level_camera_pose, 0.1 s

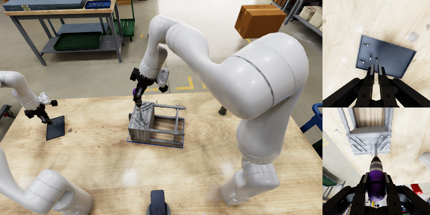R -101 506 488, -38 92 8, -19 0 -98, 33. L -646 767 530, 0 100 0, 61 0 -79, 8. Camera 821, 0 77 63, 100 0 0
R475627372462592508481500402033 L338692382500600500561500421008

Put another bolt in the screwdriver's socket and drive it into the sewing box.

R475623372462592507481499402022 L338692382500600500561500421009
